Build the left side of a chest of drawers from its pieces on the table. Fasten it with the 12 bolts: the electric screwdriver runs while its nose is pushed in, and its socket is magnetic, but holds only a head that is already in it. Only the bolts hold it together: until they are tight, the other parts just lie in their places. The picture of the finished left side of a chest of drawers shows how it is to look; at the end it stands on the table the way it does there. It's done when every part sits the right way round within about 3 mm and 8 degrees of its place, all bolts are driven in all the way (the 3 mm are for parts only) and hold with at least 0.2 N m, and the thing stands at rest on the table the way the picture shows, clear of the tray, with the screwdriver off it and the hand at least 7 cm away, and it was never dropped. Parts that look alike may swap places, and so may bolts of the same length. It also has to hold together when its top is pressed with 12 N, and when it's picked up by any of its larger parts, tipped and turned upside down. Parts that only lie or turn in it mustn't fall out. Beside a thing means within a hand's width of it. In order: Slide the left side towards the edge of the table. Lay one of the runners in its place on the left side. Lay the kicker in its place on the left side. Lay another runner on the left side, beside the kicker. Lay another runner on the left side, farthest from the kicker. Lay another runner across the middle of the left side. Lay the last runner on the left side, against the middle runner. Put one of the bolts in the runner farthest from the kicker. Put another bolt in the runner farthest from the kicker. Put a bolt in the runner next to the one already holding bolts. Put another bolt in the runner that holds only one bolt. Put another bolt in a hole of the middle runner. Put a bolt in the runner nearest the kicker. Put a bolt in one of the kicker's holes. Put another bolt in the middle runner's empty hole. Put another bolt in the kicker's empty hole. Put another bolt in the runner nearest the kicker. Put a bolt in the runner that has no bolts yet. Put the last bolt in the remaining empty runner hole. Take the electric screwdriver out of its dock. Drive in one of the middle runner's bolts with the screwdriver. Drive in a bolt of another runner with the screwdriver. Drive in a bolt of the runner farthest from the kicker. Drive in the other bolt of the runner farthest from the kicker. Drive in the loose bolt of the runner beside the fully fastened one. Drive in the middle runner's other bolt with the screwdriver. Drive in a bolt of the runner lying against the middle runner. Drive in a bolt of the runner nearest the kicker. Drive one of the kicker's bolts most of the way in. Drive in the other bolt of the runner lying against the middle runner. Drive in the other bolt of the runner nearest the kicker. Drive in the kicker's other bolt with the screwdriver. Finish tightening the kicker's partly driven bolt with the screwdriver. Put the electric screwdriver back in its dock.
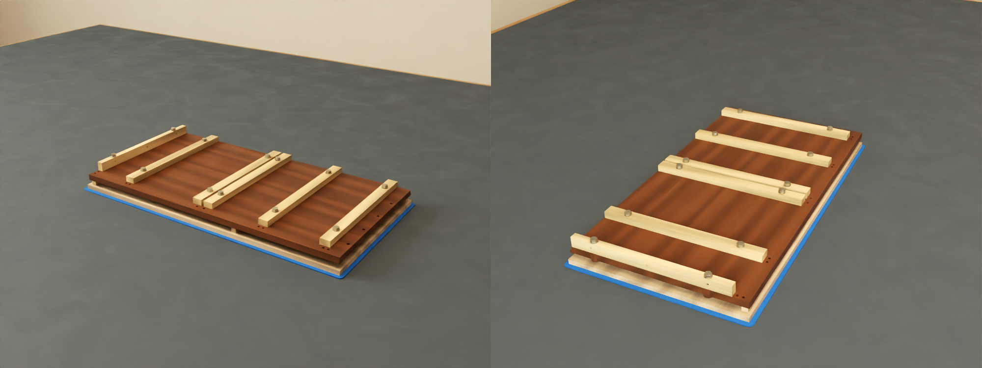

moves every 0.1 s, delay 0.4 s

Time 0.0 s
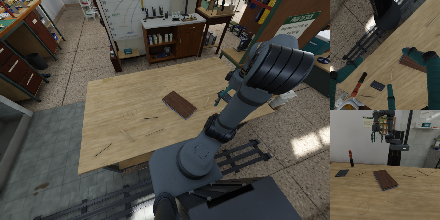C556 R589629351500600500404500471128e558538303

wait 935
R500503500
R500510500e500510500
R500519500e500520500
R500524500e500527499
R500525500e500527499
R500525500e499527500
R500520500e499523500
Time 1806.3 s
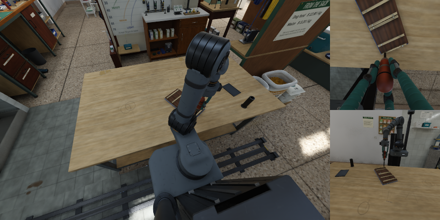C556 R555646359500600501547500588033e525539320

hold
hold
hold
hold
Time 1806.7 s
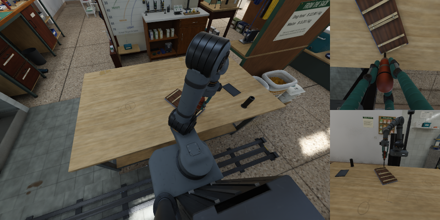C556 R555646359500600501547500588033e525539320

hold
hold
hold
hold
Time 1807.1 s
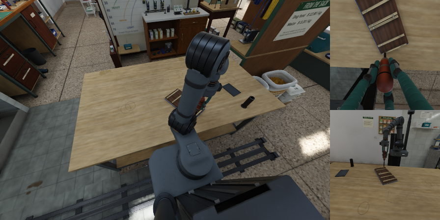C556 R555646359500600501547500588033e525539320

hold
hold
hold
hold
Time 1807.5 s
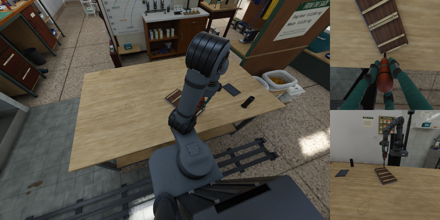C556 R555646359500600501547500588033e525539320

hold
hold
hold
hold
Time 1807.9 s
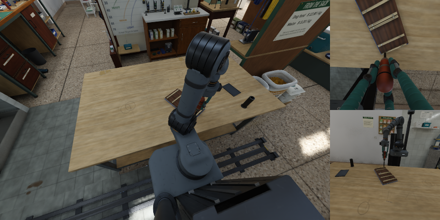C556 R555646359500600501547500588033e525539320

hold
hold
hold
hold
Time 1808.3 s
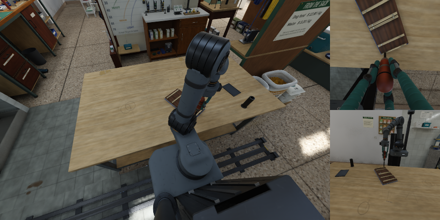C556 R555646359500600501547500588033e525539320

hold
hold
hold
hold
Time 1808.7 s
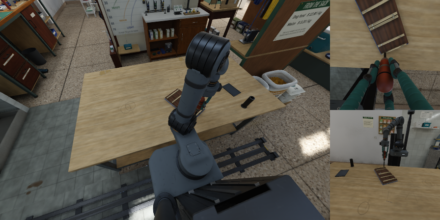C556 R555646359500600501547500588033e525539320

hold
hold
hold
hold
